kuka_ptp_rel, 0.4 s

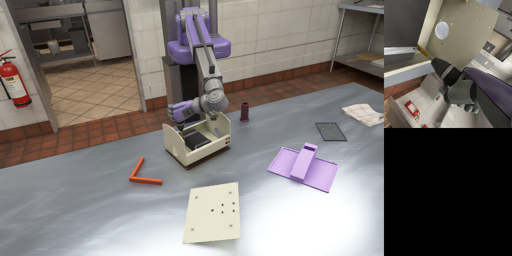R joints 13 75 211 -67 -104 15, 557 -304 170, -93 -33 -18, 37 -89 -27, 0, tips 37 65 102, 19 31 75, 6 29 74, -8 26 68, -19 28 64. Torso joints 692. Base. Camera 1535 -523 711, -81 26 -53, 34 94 -6

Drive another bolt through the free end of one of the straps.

PTP_REL {A1 -0.05, A2 0.08, A3 0.4, A4 0.00, A5 -0.07, A6 -0.06}
SET_ring({ring_x 0.1, ring_y 0.9, ring_z 1.8})
